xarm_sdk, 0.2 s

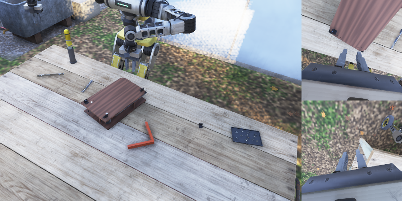R 220 -689 136, 1 0 -100, -47 88 0, 26. L 416 233 182, 1 0 -100, 11 -99 0, 30. Base. Camera 1278 754 921, -65 -29 -70, -46 89 6
right.set_servo_cartesian([220.4, -688.6, 135.5, -179.9, 0.4, -152.2])
right.set_gripper_position(200)
left.set_servo_cartesian([416.4, 232.8, 182.1, 179.9, -0.3, 6.6])
left.set_gripper_position(228)
base.move(0.0, 0.0, 0.0)

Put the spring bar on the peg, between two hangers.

right.set_servo_cartesian([237.0, -683.4, 135.5, -179.9, -0.1, -150.7])
left.set_servo_cartesian([410.9, 243.5, 182.0, 179.9, -0.3, 8.1])
base.move(0.0, 0.0, -1.5)
